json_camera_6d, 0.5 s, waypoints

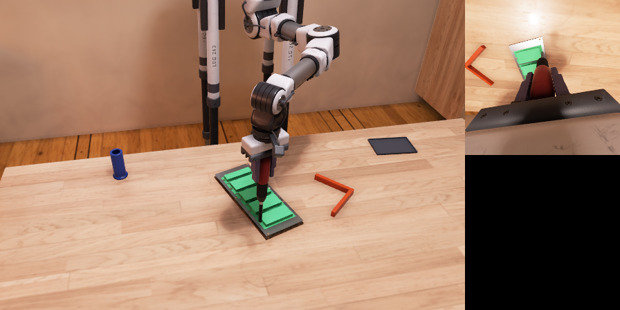R 79 50 1115, -1 80 60, -87 29 -40, 35. Base. Camera 894, 0 -81 -59
{"arm": {"position": [0.079, 0.050, 1.115], "rotation": [0.490, 0.527, -0.695, -0.872, 0.286, -0.397], "gripper": 0.035}, "base": [0.000, 0.000, 0.000]}

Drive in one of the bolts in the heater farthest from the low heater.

{"arm": {"position": [0.081, 0.051, 1.117], "rotation": [0.484, 0.528, -0.698, -0.875, 0.281, -0.394], "gripper": 0.000}, "base": [0.000, 0.000, 0.000]}
